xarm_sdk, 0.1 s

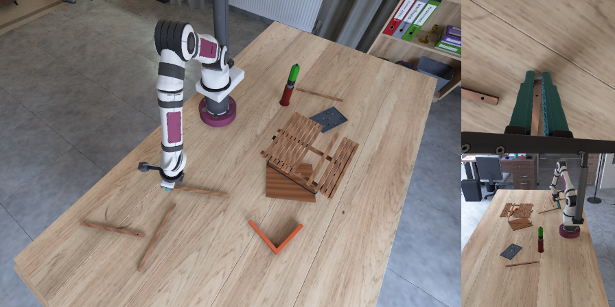R 72 -399 16, -28 -13 -95, -43 90 1, 10. Camera 410 -489 725, -28 41 -87, 82 57 0
arm.set_servo_cartesian([71.6, -398.8, 15.8, 179.7, -18.0, -154.2])
arm.set_gripper_position(110)

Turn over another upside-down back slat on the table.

arm.set_servo_cartesian([71.5, -398.8, 16.0, 179.7, -18.1, -154.2])
arm.set_gripper_position(238)
